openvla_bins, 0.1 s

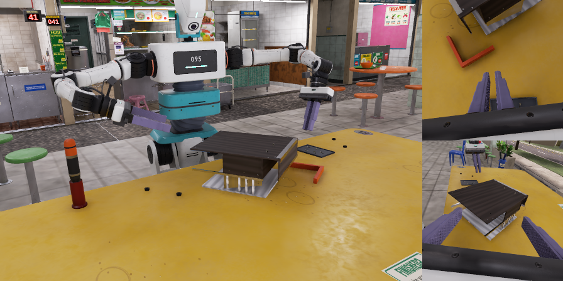R -154 -58 1118, 92 25 29, 22 27 -94, 128. L 394 -53 1380, -25 97 -6, -65 -13 75, 12. Base. Camera 500, -4 -96 -29

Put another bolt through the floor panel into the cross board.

128 128 128 128 128 128 255 138 132 143 138 134 119 24 128 128 128
